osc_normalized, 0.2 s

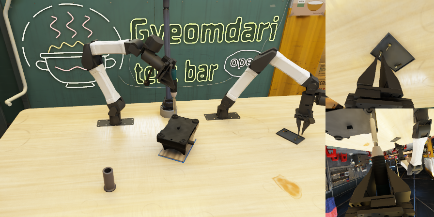R 201 -8 268, 38 76 -52, -90 44 -1, 32. L 309 615 37, 5 3 -100, -50 -86 -5, 11. Camera 1266 -185 761, -86 10 -49, 12 99 1

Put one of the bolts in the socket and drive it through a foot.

[-0.002, 0.001, -0.001, 0.000, 0.000, 0.000, 0.42, -0.013, 0.008, -0.005, 0.009, 0.020, 0.001, 0.69]
